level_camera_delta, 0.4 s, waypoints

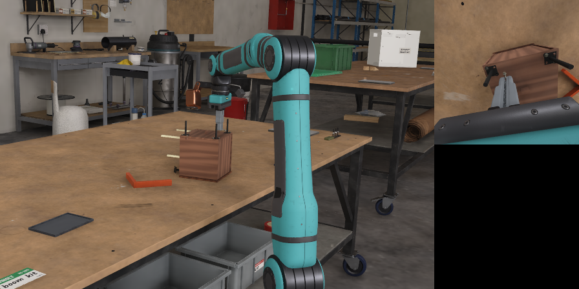R 21 376 2050, 0 100 0, -36 0 -93, 2. Base. Camera 555, 1 21 98, 100 -3 0

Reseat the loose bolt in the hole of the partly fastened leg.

R483506474500500500498 B500500500
